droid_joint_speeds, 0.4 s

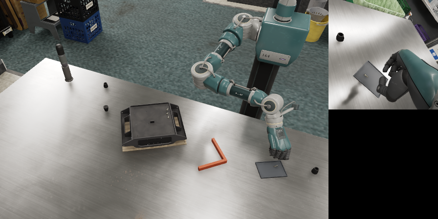R joints 72 18 -80 97 51 -66 40, 543 130 87, 0 0 -100, 77 64 0, 4, tips 17 33 106, 18 61 108, 6 43 74, -10 40 66, -21 39 60. Torso joints 614. Base. Camera 1332 -39 1010, -65 -27 -71, -39 92 1

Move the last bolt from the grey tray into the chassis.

[-0.20, -0.09, -0.09, -0.16, -0.24, 0.16, 0.06, 0.96, 0.000, 0.000, 0.000, 0.000, 0.000, 0.000, 0.000, 0.000, 0.000, 0.000, 0.000, 0.000, 0.000, 0.000, 0.000, 0.000, 0.000, 0.000, 0.000]
